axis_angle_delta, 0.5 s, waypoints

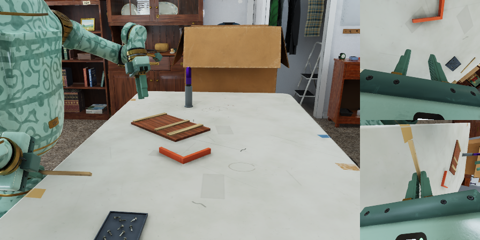R 263 -295 133, -4 79 -62, -2 62 79, 6. L 408 150 211, 18 -30 -94, 48 -81 35, 40. Base. Camera 666 -904 458, -12 95 -30, 99 12 -1

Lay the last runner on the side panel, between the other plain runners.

right position: 7.5 18.0 2.0; rotation: 0.67 -0.07 -0.74 4.4; gripper: 0.0
left position: 1.9 -9.5 2.9; rotation: -0.42 -0.13 -0.90 29.4
base: 0.0 0.0 0.0
